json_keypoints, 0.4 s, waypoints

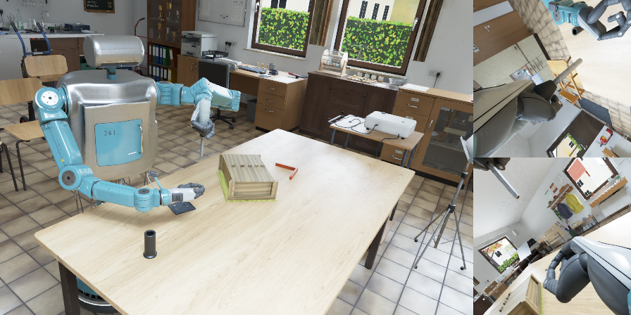R 505 171 177, -37 93 -7, 92 38 9, 0, tips 18 39 106, 19 51 108, 6 44 66. L 605 154 431, 94 19 -28, -10 95 29, 0, tips 36 -65 102, 20 -35 74, 5 -35 73. Base. Camera 1502 -504 841, -70 59 -40, 61 79 10
{"right": {"points": [550.0, 59.4, 184.4, 496.2, 166.8, 175.7, 514.7, 174.3, 177.4], "thumb": [17.6, 38.6, 106.0], "index": [19.3, 50.9, 108.3], "middle": [6.5, 44.4, 66.3]}, "left": {"points": [492.6, 131.2, 465.3, 604.4, 163.1, 434.1, 606.5, 144.0, 428.4], "thumb": [36.2, -65.4, 101.7], "index": [19.6, -35.2, 74.3], "middle": [5.3, -35.4, 72.9]}, "base": [0.0, 0.0, 0.000]}

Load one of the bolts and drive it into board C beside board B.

{"right": {"points": [591.9, 40.4, 192.3, 535.9, 144.8, 213.9, 554.3, 152.7, 214.3], "thumb": [18.0, 41.5, 104.1], "index": [19.7, 48.3, 106.9], "middle": [6.5, 44.5, 66.3]}, "left": {"points": [492.3, 131.1, 466.5, 603.9, 162.9, 434.7, 605.9, 143.8, 429.0], "thumb": [33.9, -74.3, 95.8], "index": [19.7, -42.8, 50.8], "middle": [6.3, -41.9, 49.2]}, "base": [0.0, 0.1, 0.000]}
